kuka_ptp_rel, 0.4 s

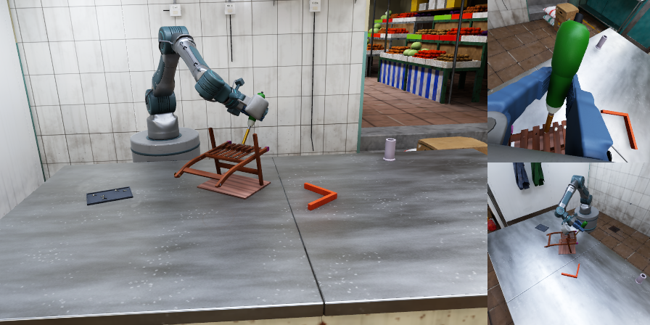R joints -24 40 76 56 83 62, 507 440 231, -47 70 -54, 83 56 0, 25. Torso joints 54. Base. Camera 1924 324 534, -95 3 -32, 5 100 -3

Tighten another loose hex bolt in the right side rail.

PTP_REL {A1 -0.87, A2 -0.90, A3 -0.42, A4 0.19, A5 0.07, A6 1.54}
GRIP(0.0)
